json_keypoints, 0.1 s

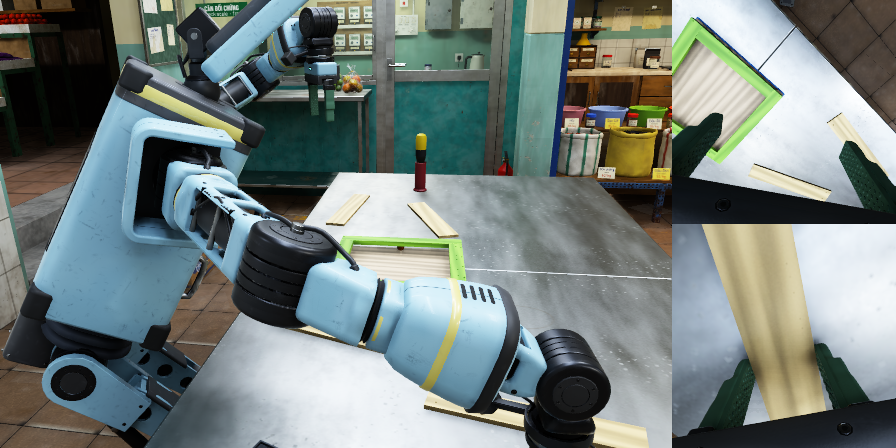R 388 -733 15, 0 0 -100, 78 63 0, 57. L 428 184 365, 0 -1 -100, 0 100 -1, 110. Base. Camera 17 -1109 563, 30 89 -34, 94 -33 -3
{"right": {"points": [387.8, -733.0, 134.7, 358.3, -757.4, 14.7, 417.7, -709.0, 14.7]}, "left": {"points": [428.3, 185.1, 484.8, 428.0, 249.4, 364.4, 428.3, 119.4, 365.2]}, "base": [0.0, 0.0, 0.000]}

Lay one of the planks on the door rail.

{"right": {"points": [387.8, -733.2, 136.7, 362.2, -754.2, 16.7, 413.8, -712.1, 16.8]}, "base": [-0.2, 0.1, 0.000]}
